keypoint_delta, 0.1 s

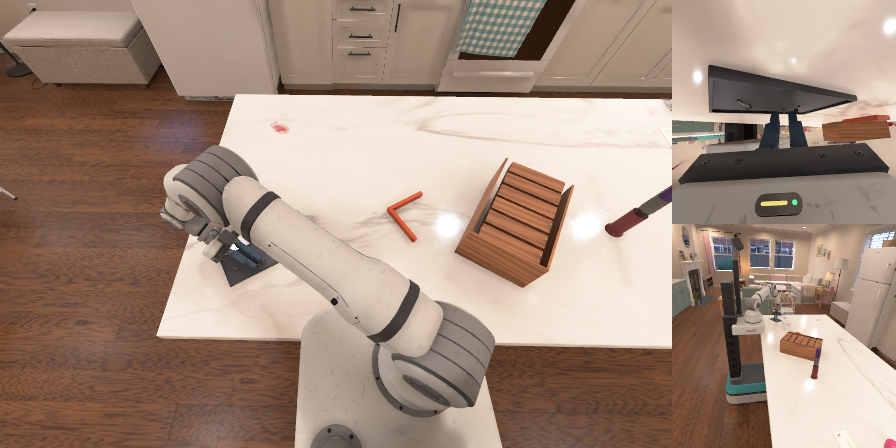R -226 736 343, 74 58 -34, 42 -1 91, 12. Base. Head 0 58. Camera 759, 0 85 53, 100 0 0

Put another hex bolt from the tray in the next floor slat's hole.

R501505500 B500500500
